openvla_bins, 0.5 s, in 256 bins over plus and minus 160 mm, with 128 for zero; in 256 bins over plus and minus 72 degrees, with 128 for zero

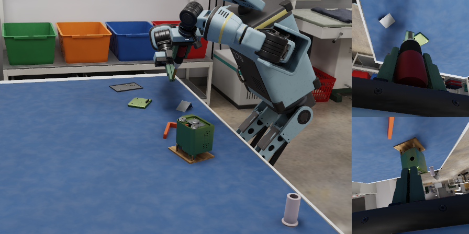R -16 -163 2041, 19 88 -42, 95 -7 30, 2. L 15 -245 1923, -20 62 76, -95 7 -30, 37. Base. Camera 807, 5 -93 -37

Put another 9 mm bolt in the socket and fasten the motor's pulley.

126 131 132 128 127 128 7 128 128 128 128 128 128 0 128 128 128
